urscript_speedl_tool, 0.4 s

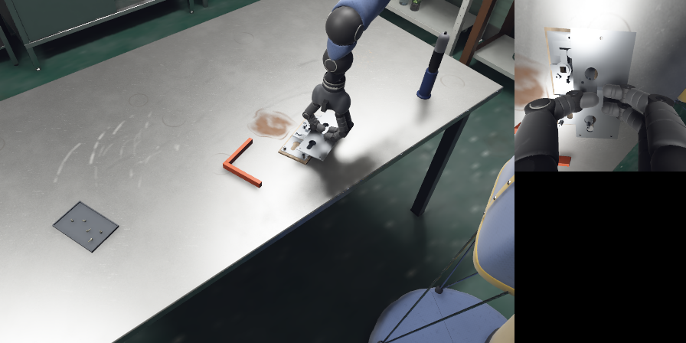R 201 951 970, -1 100 -1, 85 1 -53, 2, tips 0 -13 158, 15 12 160, -15 12 160. Base. Camera 997, 0 76 65, 100 0 0

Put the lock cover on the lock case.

speedl(in_tool([0.000, -0.097, 0.002, 0.00, 0.00, 0.00]), a=5)
rq_move(255)
set_thumb([0.000, 0.000, 0.000])
set_index([0.000, 0.000, 0.000])
set_middle([0.000, 0.000, 0.000])
set_base([0.000, 0.000, 0.000])
